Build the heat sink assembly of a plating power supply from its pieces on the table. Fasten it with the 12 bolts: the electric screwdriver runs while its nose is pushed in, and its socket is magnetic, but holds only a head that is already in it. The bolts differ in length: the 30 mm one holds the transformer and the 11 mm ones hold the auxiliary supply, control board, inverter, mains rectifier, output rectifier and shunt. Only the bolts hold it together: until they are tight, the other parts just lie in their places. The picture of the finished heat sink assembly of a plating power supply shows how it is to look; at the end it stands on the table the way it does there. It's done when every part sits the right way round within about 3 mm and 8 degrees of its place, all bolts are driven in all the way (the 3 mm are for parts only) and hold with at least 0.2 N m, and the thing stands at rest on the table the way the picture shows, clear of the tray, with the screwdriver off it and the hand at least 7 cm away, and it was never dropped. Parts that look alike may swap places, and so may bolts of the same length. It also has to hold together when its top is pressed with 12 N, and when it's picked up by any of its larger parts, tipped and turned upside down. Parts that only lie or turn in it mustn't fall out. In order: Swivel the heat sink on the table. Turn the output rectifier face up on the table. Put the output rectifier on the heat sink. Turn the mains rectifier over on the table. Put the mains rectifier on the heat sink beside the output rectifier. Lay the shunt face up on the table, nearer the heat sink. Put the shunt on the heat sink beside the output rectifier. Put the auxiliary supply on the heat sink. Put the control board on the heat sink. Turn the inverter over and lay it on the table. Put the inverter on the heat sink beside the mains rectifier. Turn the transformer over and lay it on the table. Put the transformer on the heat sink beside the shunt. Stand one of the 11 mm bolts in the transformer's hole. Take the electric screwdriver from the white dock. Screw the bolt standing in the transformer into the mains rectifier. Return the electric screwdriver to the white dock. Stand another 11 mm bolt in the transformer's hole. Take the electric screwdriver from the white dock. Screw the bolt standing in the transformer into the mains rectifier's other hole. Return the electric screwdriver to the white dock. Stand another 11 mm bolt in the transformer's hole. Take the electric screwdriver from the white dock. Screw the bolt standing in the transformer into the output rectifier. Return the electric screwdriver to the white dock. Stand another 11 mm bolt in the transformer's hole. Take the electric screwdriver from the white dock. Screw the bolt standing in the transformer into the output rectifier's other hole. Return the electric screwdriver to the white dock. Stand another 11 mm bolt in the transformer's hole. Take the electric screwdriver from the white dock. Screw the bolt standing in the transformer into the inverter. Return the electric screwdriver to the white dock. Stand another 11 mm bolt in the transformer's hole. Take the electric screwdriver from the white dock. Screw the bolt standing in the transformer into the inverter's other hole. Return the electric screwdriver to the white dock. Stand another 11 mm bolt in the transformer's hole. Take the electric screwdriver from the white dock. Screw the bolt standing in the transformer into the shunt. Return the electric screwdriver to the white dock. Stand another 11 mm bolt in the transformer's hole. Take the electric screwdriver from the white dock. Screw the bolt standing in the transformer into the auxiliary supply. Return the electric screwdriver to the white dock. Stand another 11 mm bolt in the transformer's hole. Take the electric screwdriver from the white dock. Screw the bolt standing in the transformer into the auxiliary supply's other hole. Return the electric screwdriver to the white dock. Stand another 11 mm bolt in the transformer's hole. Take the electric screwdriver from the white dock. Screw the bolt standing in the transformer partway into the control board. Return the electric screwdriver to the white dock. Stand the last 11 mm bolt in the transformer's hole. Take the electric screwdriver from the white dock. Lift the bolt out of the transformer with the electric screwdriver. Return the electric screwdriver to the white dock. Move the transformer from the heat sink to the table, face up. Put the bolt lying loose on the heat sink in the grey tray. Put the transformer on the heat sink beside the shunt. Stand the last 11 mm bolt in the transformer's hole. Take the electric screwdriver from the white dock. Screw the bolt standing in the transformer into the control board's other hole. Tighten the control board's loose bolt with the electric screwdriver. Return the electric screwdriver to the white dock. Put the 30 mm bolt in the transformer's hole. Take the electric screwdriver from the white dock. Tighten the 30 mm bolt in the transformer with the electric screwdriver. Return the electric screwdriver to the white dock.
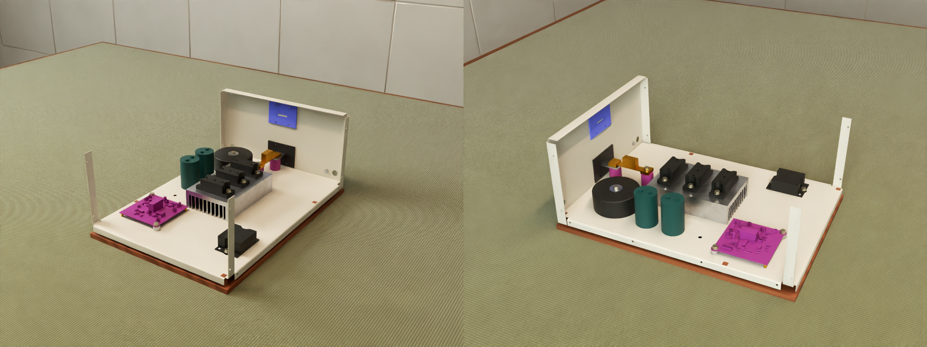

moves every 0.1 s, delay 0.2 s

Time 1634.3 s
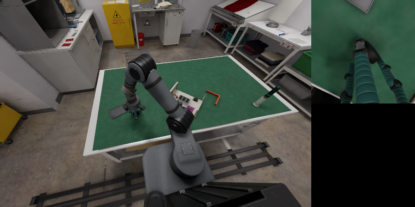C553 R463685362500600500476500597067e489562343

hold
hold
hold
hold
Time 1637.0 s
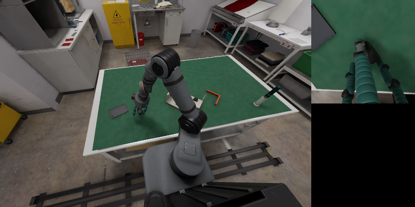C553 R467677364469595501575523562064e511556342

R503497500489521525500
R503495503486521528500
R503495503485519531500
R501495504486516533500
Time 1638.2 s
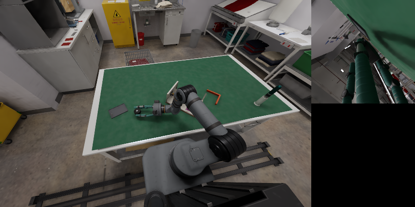C553 R465677367401515506515599499064e544606349

R499506500
hold
hold
hold
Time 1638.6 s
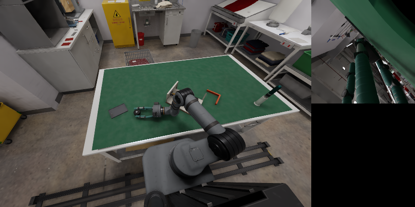C553 R464680368401513506513599499064e543614350

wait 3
R500501500
R500502500
R500503500
R500503500
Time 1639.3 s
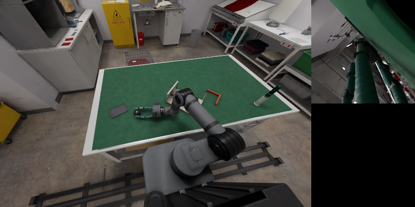C553 R464681368401513506513599499064e543614350

R500503500
R500502500
R500500500
hold
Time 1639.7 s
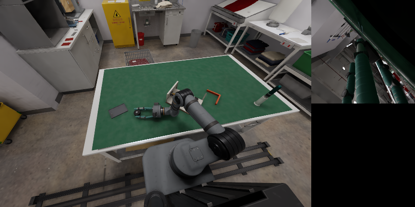C553 R464682368401513506513599499064e543615350

hold
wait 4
R500500500500500500514
R500500500500500500510
hold
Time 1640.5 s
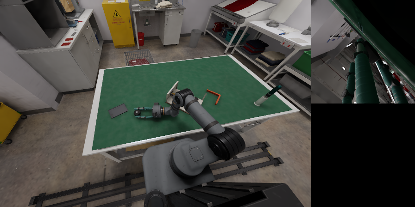C553 R464682368401513506513599499064e543615350

hold
hold
R500499500
hold
R500499500
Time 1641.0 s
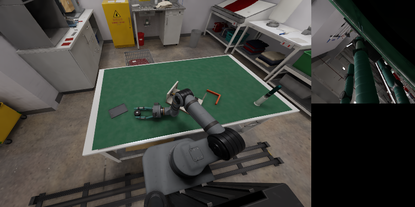C553 R464682368401513506513599499074e543615350

R500497500
R500494500
R500490500
R500487500500500498500
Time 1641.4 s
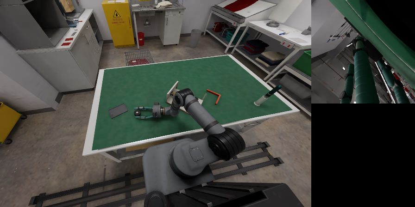C553 R464681368401513506513599499074e543614350

R499486500500500494505
R497489500500500487500
R495493500499500481500
R494497499498499475500
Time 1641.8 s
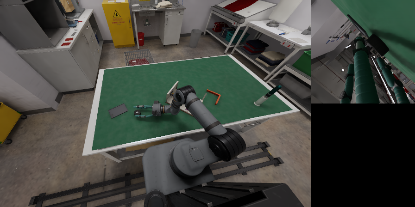C553 R464676368402517506517598499076e543606349

R495499500498499470500
R496500500498500468500
R497500500498500468500
R497500500499500471500
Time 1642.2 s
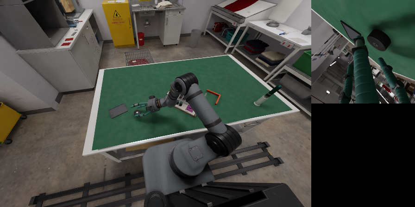C553 R461674367414551504550586497079e537582346

R497500502500501475500e467468497
R497500502500501478500e464474501
R497499502500500481500e461478504
R496501501499500482500
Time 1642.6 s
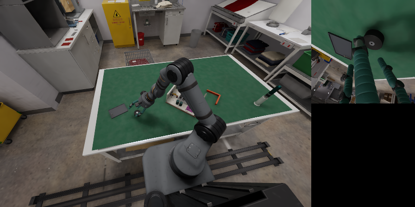C553 R461675367442582502582558495079e525565342

R496500500499500483500e458484500
R496500498499500484500
R498500499500500483500
R499501498500500482500
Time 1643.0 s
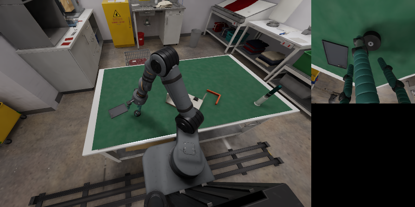C553 R460673367466594501594534494079e509555343

R499501499500500482500
R502500500500500484500
R502500502500500488500
R501500502500500493500
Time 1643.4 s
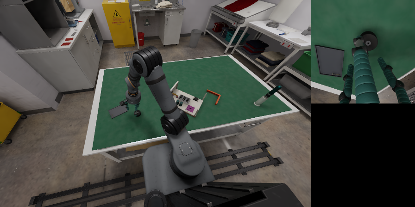C553 R459673367486599500599514494079e493553341

R501501500
hold
hold
hold
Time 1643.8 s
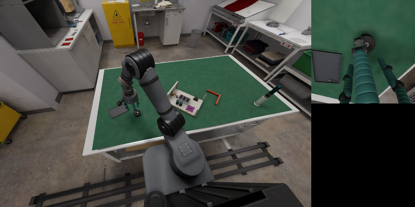C553 R459673367500600499600500494079e487555340

hold
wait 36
R501499501500500500460
R503496501500500500460
R505492502500499500460
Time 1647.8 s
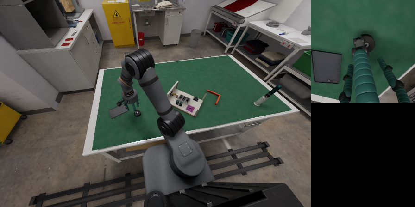C553 R459673367500600500600500494079e487555340

R508487503500498500460
R511483504500498501461
R512481505501498501500
R513480505500497500500
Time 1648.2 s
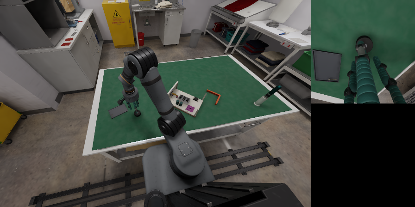C553 R462669368500600500600500496047e490553339

R513480505500497500500
R515480506500497500500
R517481506500497500500
R520484508500496500500
